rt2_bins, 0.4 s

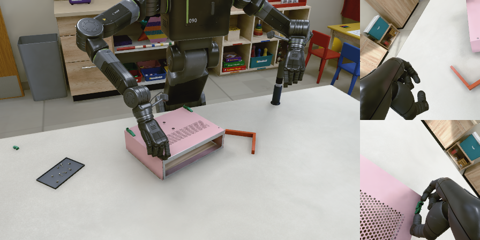R 520 -328 97, -4 -4 -100, 94 35 -5, 18, tips 17 24 107, 17 69 108, 7 45 65, -10 42 57, -22 41 52. L 443 209 254, 0 0 -100, -82 58 0, 8, tips 17 -30 106, 18 -64 108, 6 -43 74, -10 -41 66, -22 -39 59. Base. Camera 1395 -541 792, -81 27 -52, 32 95 0

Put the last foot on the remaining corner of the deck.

0 128 128 128 128 128 128 184 128 126 128 128 131 128 128 127 134 128 128 131 128 127 131 128 128 128 128 128 128 233 128 128 128 128 128 128 128 128 128 128 128 128 128 128 128 128 128 128
